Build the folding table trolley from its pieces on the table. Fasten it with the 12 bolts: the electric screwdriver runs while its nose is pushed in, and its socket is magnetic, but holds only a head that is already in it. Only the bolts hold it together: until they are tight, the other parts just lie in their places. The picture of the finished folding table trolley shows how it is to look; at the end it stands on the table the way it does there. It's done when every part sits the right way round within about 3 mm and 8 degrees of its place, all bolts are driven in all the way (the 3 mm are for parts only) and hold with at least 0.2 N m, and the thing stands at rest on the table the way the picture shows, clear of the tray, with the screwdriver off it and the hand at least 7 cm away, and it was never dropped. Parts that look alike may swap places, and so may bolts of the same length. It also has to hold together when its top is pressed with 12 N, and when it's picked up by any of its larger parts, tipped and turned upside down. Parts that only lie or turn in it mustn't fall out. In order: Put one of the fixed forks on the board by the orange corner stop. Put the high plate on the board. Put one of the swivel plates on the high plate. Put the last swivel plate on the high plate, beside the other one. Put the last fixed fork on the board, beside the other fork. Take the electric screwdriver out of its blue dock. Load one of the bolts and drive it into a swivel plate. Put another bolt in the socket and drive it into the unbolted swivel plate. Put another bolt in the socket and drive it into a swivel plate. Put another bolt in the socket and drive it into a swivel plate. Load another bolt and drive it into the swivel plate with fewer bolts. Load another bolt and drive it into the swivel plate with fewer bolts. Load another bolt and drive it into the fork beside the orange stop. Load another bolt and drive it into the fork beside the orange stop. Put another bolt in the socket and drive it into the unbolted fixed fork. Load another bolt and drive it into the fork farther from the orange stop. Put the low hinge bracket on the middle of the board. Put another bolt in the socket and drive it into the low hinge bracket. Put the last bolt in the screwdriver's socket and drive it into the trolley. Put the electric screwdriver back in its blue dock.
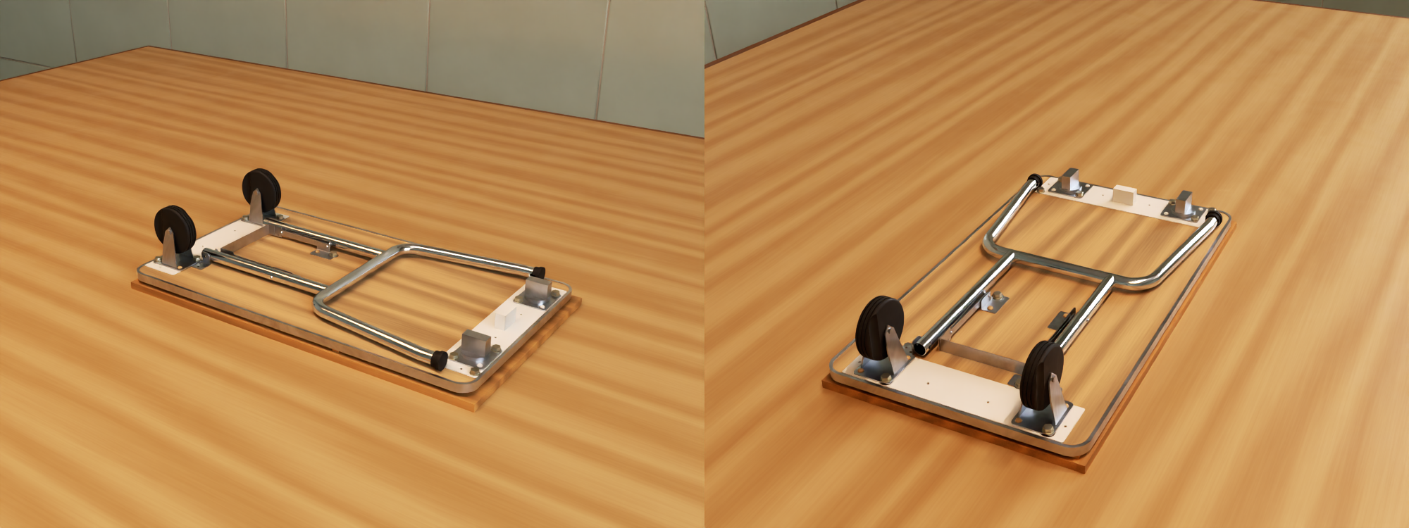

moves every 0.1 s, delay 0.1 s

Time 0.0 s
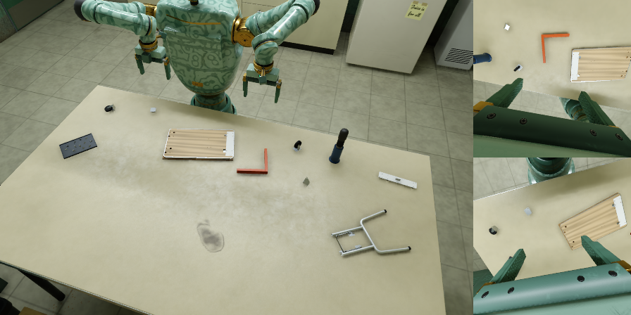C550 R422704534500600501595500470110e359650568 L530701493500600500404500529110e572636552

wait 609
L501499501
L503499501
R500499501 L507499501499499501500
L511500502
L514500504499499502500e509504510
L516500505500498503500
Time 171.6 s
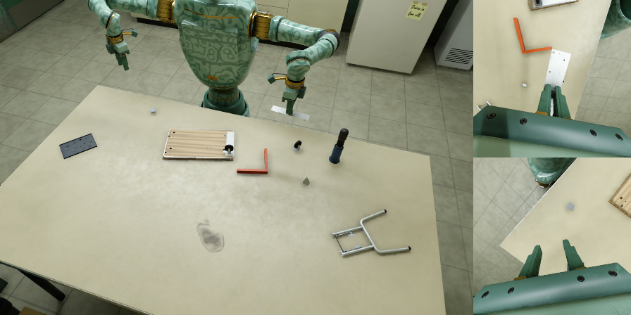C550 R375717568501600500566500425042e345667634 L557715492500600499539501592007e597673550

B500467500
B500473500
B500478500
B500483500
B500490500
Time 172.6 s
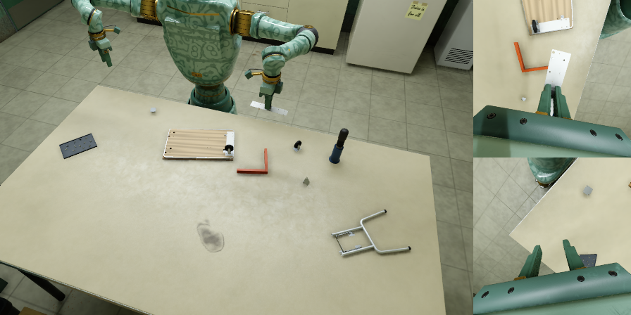C550 R357717574500600501566500425042e326667640 L538715498500600499539501592007e579673556

hold
hold
hold
hold
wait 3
L498500501
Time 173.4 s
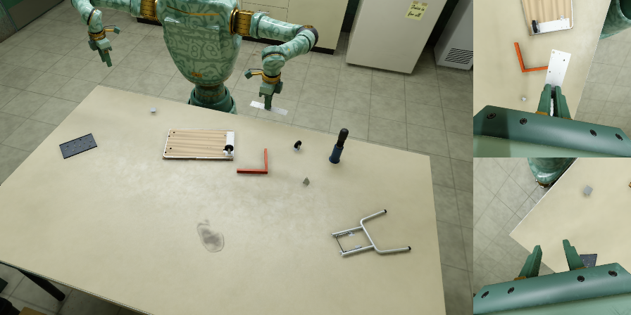C550 R357717574500600501566500425042e326667640 L538715498500600499539501592007e579673556

L494501501500502500500
L488504502500505500500
L480509503500507500500
L471513503500509500500
L462515503500512500500
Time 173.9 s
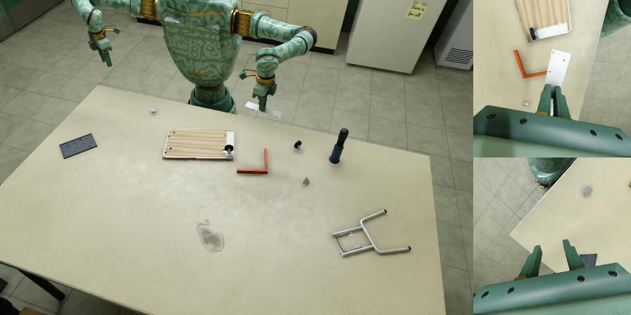C550 R357717574500600501566500425042e326667640 L531718499500600499546501589007e577673554

L458516503500514500500
L457516504500514501500
L457515504499514501500
L454516504499515501500
L453516504500515501500
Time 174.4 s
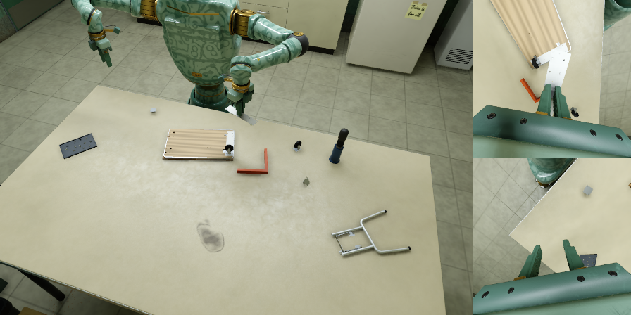C550 R357717574500600501566500425042e326667640 L509727500500600499568501574007e568674545

L455517504500514500500e470502480
L456517503499514500500
L455516503499514501500
L455516504500514501500
L455517504500514500500
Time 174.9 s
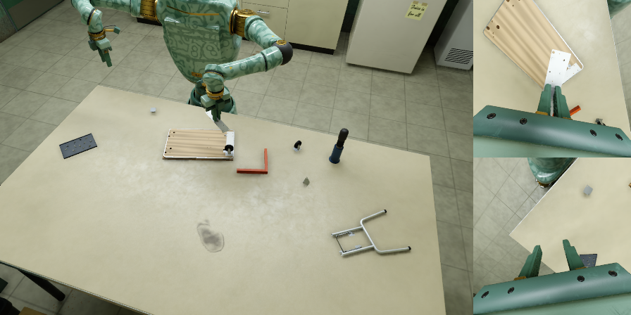C550 R357717574500600501566500425042e326667640 L484736502500600499585501553007e551676534

L456517504499514500500
L457516504499514501500
L456516504499515501500
L455517503499515501500
L454518501499514500500
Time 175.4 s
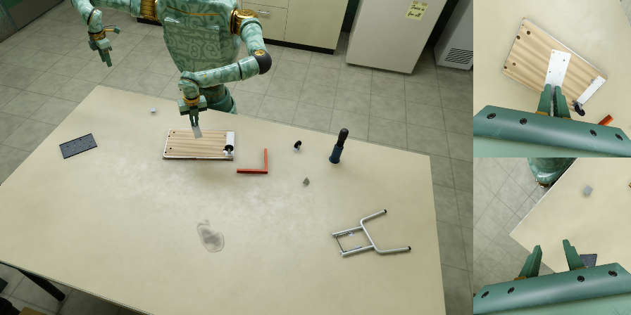C550 R357717574500600501566500425042e326667640 L460746503499600499596501528007e530683527

L455518501500514500500
L457518502499514501500
L463518502499512501500
L470519502499510501500
L479521501499507501500
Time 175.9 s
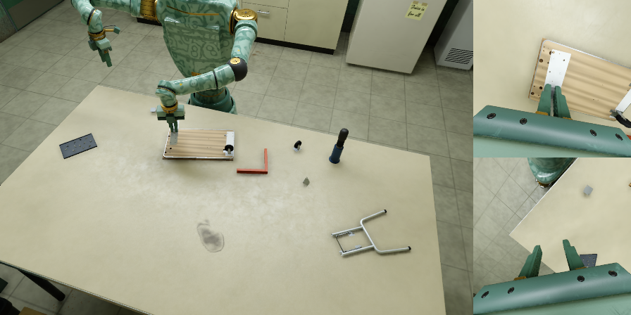C550 R357717574500600501566500425042e326667640 L438756504499600500600501504007e507692527

L487523500499504500500e483511505
L494521499
L498517498
L500511499
L500506500
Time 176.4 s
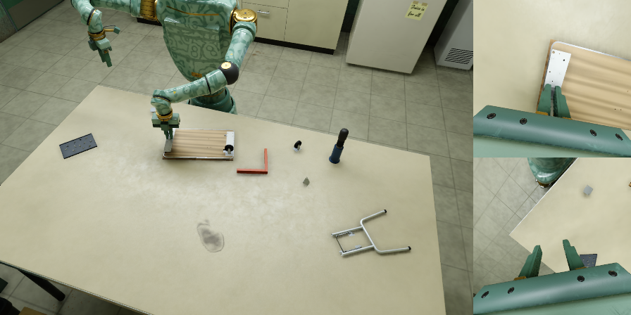C550 R357717574500600501566500425042e326667640 L433767504499600499600501498007e498698530

hold
hold
hold
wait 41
L501500501500501503500
L501501502501501508500
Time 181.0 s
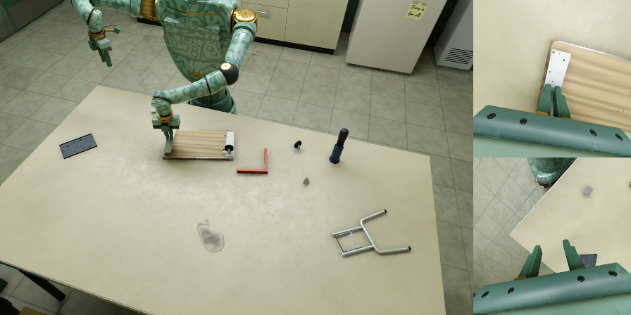C550 R357717574500600501566500425042e326667640 L432768504499600499600501498007e498699530

L501502502501500512500
L501502501501500514500
L500501500500500511500
L500502500
L500502501
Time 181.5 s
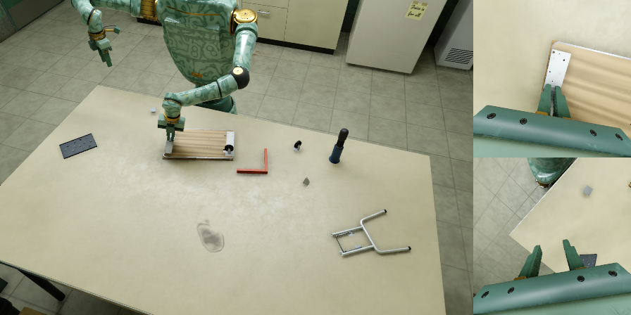C550 R357717574500600501566500425042e326667640 L433770504480598500598520498007e509703529

L501501500
L502501500
L503501501
L502501501500500499500
L501501500500500497500
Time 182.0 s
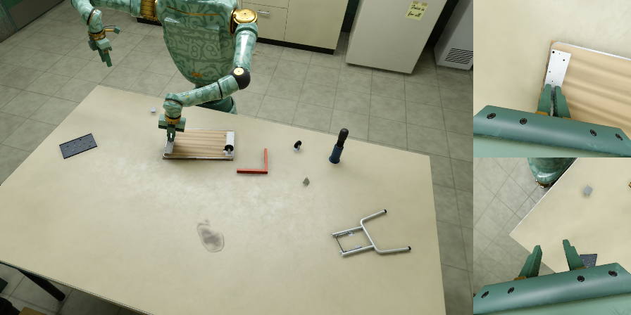C550 R357717574500600501566500425042e326667640 L433770504480598500598520498007e510704529

L500501500500500495500
L500501501500500495500
L499500501500500495500
L498500501500500496500
L498500501
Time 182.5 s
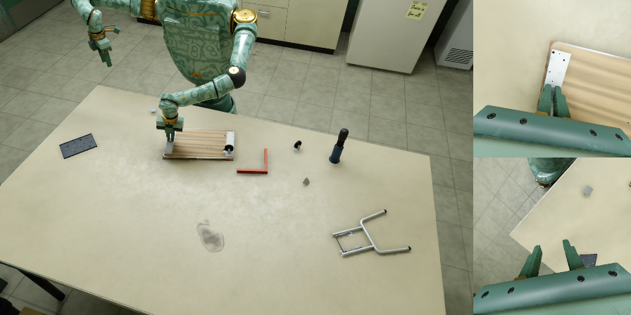C550 R357717574500600501566500425042e326667640 L433771505488599500599512498007e506703529

L498500501
L498501501
hold
L499501502500500499500
L499501501500500495500
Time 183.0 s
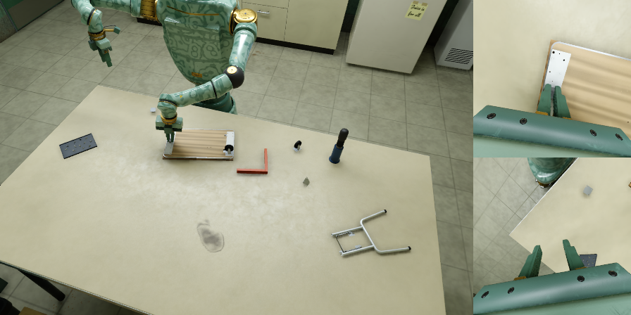C550 R357717574500600501566500425042e326667640 L433771504490599500599510498007e504703530

L499501501500500493500
L500501501500500493500
L500501501500500496500
L501500502500500498500
hold
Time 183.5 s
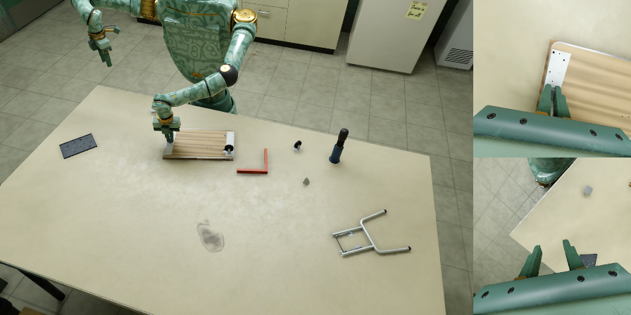C550 R357717574500600501566500425042e326667640 L432772504500600500600500498007e497702531

L500500501
L500500501500500500500
hold
hold
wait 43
L501500501500500500525
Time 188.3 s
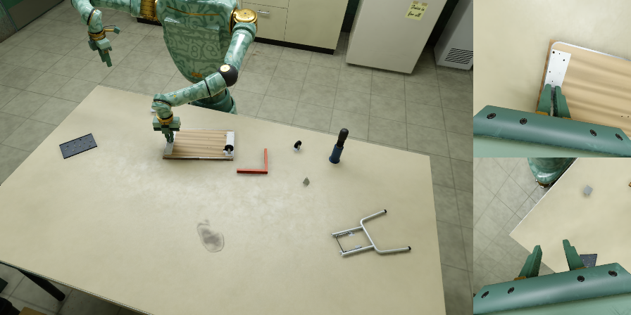C550 R357717574500600501566500425042e326667640 L432772505500600500600500498007e497702531

hold
hold
hold
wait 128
R502501500500501500500 L500499500
R505504499500502499500 L500496501
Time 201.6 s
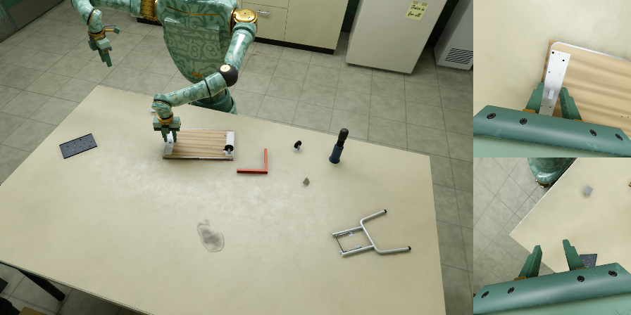C550 R357717574500600500566500425042e326667640 L433772505500600500600500498032e497702531

R510509497500505498500 L501492501
R516517495501508497500 L501486500
R523524492501511496504 L501480500
R528529489501514495500 L499473501
R532532488501516494500 L500466501500499500500
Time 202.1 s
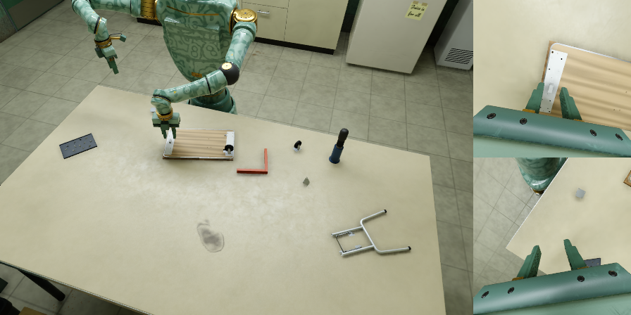C550 R365726571505600502555498416046e326669635 L433765505500600499600500498032e499699530

R533534488501517494500 L506463502500497500500e510475494
R533534488501517494500 L516465503501493500500
R533532488501516493500 L526471506501489500500
R532532489501516493503 L534477508500486500500
R532533489502517494500 L540481509500483500500
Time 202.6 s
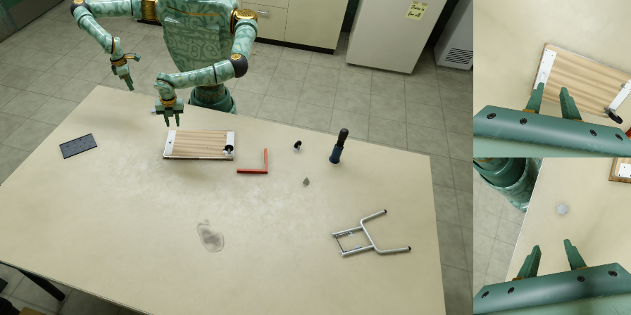C550 R383744565517599502527497404048e328675620 L440748507499600499599501510032e507687527

R531531489502516494495 L541483510501482499500
R527527490502514495500e509517479 L541484511501481499500
R521521493502511496500 L541484511501481499500
R514514495501507497500 L543483511501481500500
R508508497500504498500 L544483510501482500500
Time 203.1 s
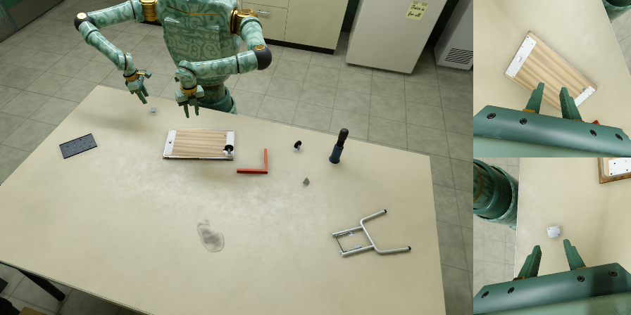C550 R397759560526597502502501400044e333685608 L462738512499600498590501543032e530678527

L544482510501482499500
R501501500 L544482509501481499500
L544483508501481499500
L544483508501481499500
L544482509501481499500
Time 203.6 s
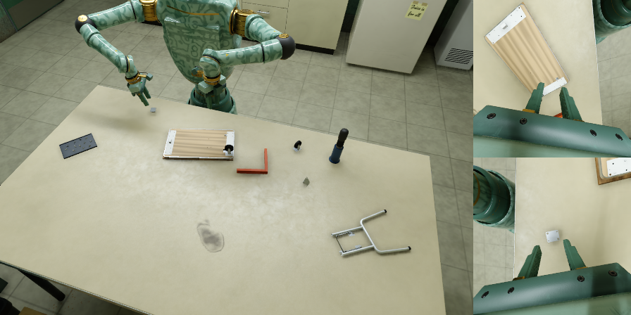C550 R398760560527596501499501400044e333687606 L485729517500600499570501571032e553671535

R500499501 L543481511501481500500
L542482511500481500500
L540484510500482499500
L535486510501484499500
L528489509501487499500
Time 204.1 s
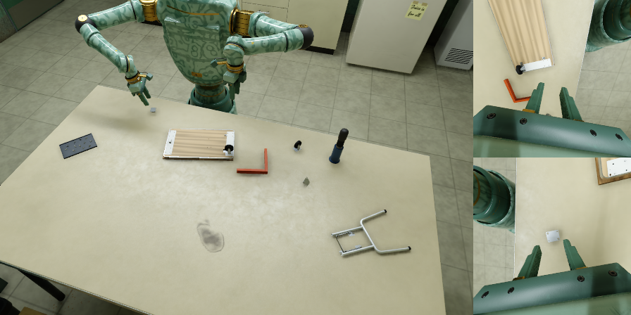C550 R398760560527596501499501400044e333687607 L507720523500600498543502590032e572669550

L519492506501491499500
L511495503501495499500
L505498501
L502499501500499500500
hold
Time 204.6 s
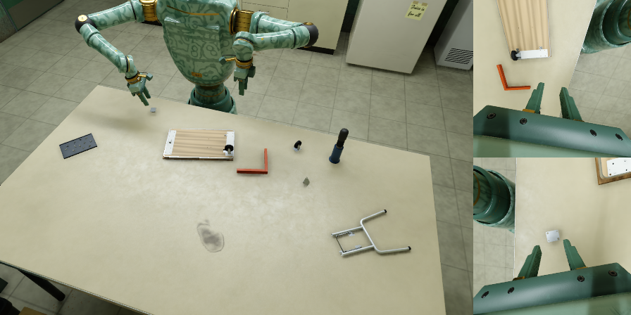C550 R398760560527596501499501400044e333687607 L514717525500600499532501595032e579670556

hold
hold
hold
L500500500
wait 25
R500500500
R501502500
R502505500
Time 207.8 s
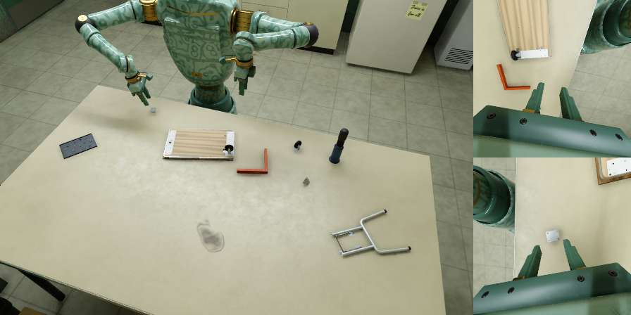C550 R398760560527596501499501400044e333687607 L514717525500600499531501595032e579670557

R503511500
R504516499
R504519499
R505519500500501500500
R505517499
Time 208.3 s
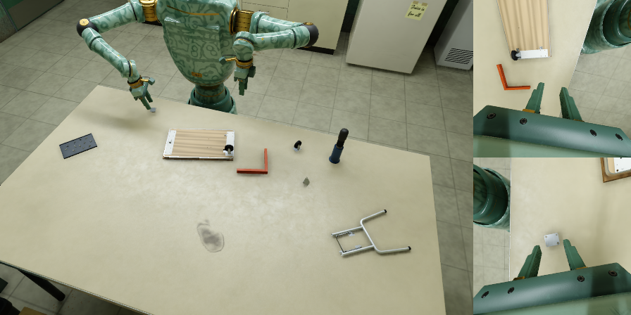C550 R400767559527596501500501400044e335691604 L514717525500600499531501595032e579670557

R504513499
R503510499
R502507500
R502505500
R502503501
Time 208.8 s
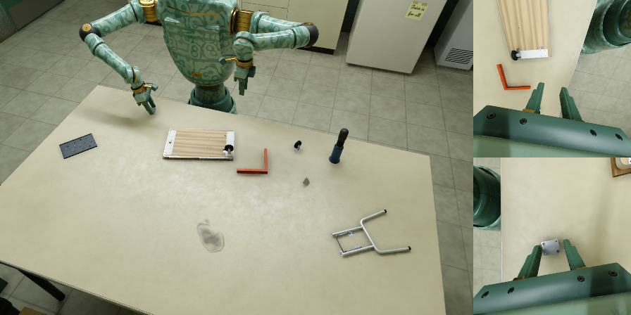C550 R402774559527596501499501400044e337695602 L514717525500600499531501595032e579670557

R501501501
hold
R500499500500500500460
R500499500500500500460
R500500500500500500470
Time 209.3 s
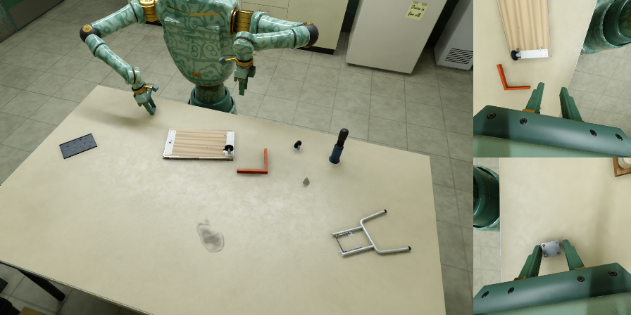C550 R402775559527596501499501400030e337696602 L514717525500600499531501595032e579670557

hold
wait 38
R500498501 L498499501
R500495501 L495499500501501502500
R500489501 L490499500502502504500
R500482501 L484498501503503507500
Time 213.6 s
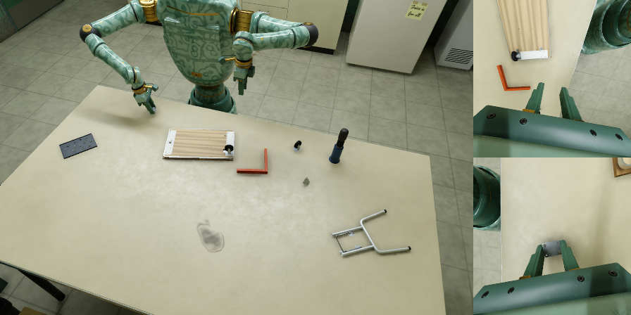C550 R402774559527596501499501400031e337695602 L513717525499600500532501595032e578670556

R501476499499499499500 L477497501504503510503
R503473497498497498500 L470496501505504513500
R505474495497495497500 L466496500505505515496e493498492
R509477493495493496500 L466496500505505516500
R513480492493491494500 L465496501505505516500
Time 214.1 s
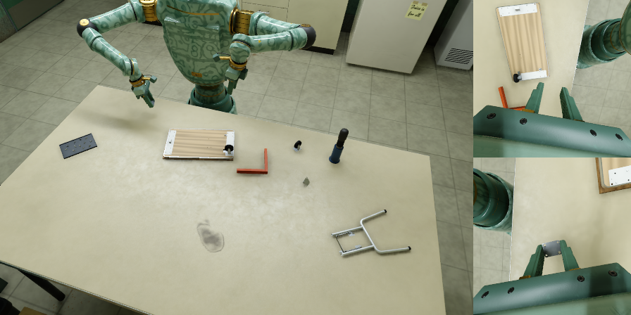C550 R403762558529596499503498400031e335689604 L500715525480598508538500592031e575669552

R515483491492488492500 L464496501504505516500
R515483491492487492500 L464495501504505516500
R517482491491487492500 L465494502504505517500
R518482490490488492500 L466494503504504517500
R517482489489488492500 L467495502504504517500
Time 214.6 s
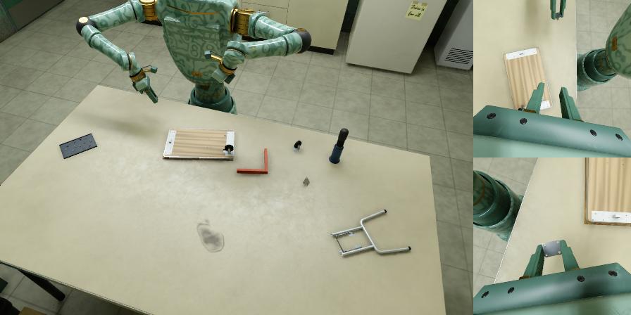C550 R411752553542590493523482404031e335688603 L481713525455587519547505588030e570672547

R517482489488488492500 L466495502503504517500
R516482490488488492500 L467494502503504517500e490508491
R515482491488489493500 L469494502503503516500
R515483490488489493500 L473495502502503514500
R516483489488489493500 L479495502502502511500
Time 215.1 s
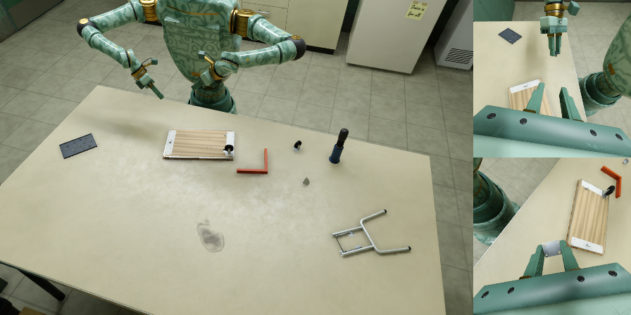C550 R420743547557581486539458418031e336690603 L463710526433568529550514585030e564677542

R517483489487490493500e503501495 L485497501501501508500
R516482489486490494500 L491498500501501505500
R516481490486490494500 L496499500
R516481491486491494500
R516482492486491494500
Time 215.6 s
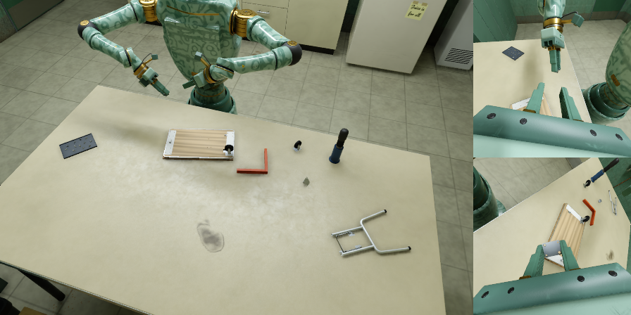C550 R429733541569569480547436439031e337691600 L456709526426559532551518584030e561680539

R516482492485492494500
R515482490485492495500
R514482490485492495500
R515483490484493495500
R515484491484494495500 L500499501
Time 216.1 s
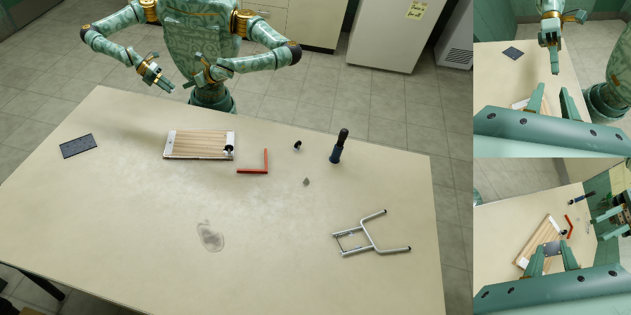C550 R437724535579556475547418467031e340694598 L456709526426559532551518584030e561680539

R512485492487495496500
R509487493489496496500
R507492496492497498500
R504495498496498499500
R502497499498499499500
